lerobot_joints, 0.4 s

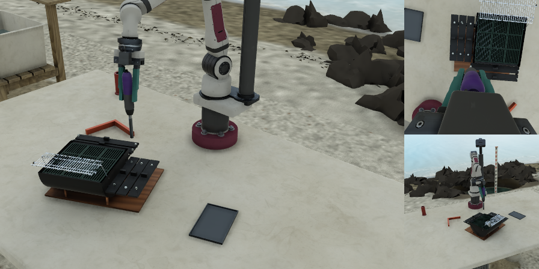R joints 15 3 109 -7 67 -64, 361 -52 276, 23 12 -97, 42 -91 -1, 29. Camera 1178 902 839, -68 -55 -49, -64 77 1
{"j1.pos": 14.8, "j2.pos": 2.8, "j3.pos": 109.2, "j4.pos": -6.6, "j5.pos": 67.2, "j6.pos": -63.5, "grip.pos": 37}

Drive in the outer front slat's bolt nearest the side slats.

{"j1.pos": 14.6, "j2.pos": 3.6, "j3.pos": 113.0, "j4.pos": -4.3, "j5.pos": 61.7, "j6.pos": -62.7, "grip.pos": 0}
